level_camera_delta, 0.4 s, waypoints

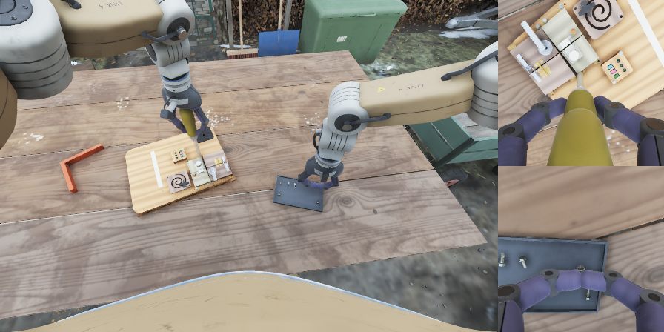R 203 572 292, 7 100 -2, 98 -7 -18, 0, tips 0 -6 129, 0 5 130. L -163 444 406, -3 100 -2, -98 -2 18, 22, tips 0 19 145, 0 -19 146. Base. Head 0 57. Camera 596, 0 84 54, 100 0 0

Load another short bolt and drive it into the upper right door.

R500487500500502500501t500504497i500496499 L500492500500501499486t500471486i500543473 B500499500 E497500
